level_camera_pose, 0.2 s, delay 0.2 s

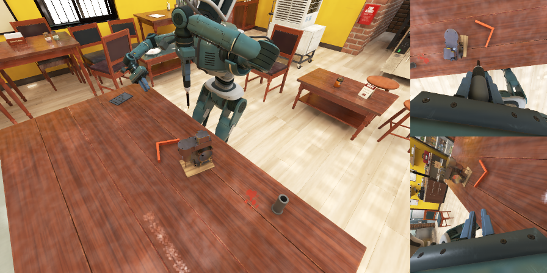R -347 565 991, 53 58 -63, -76 65 -4, 13. L -77 352 723, -2 100 -1, -37 0 93, 30. Base. Camera 766, 0 70 72, 100 -1 0
R413641498553558437424565496013 L481588431498600499463500593030 B500500500

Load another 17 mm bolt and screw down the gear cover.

R395652510539578452443562554016 L497590413499600499463500593000
